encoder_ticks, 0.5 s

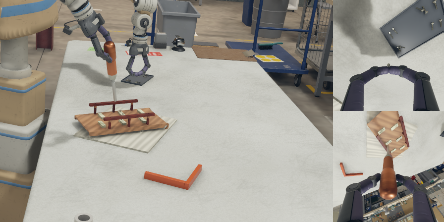R joints 108 59 -98 108 -58 5 47, 480 -271 288, 42 40 -82, -18 92 35, 29, tips 0 -24 145, 0 22 146. L joints 78 34 -99 85 -73 -10 16, 406 282 46, 0 1 -100, 56 83 1, 0, tips 0 7 129, 0 -6 129. Torso joints 522. Base. Camera 1027 -1787 739, -21 91 -36, 96 26 9
3274,2722,936,3278,1384,2110,2584,29,0,-24,145,0,22,146,2937,2437,925,3011,1215,1940,2229,0,0,7,129,0,-6,129,522,0,0,2048

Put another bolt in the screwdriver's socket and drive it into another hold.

3197,2661,947,3378,1517,2017,2676,14,0,0,135,0,-11,130,2949,2355,913,2939,1209,1996,2859,0,0,1,125,0,5,121,523,0,0,2048
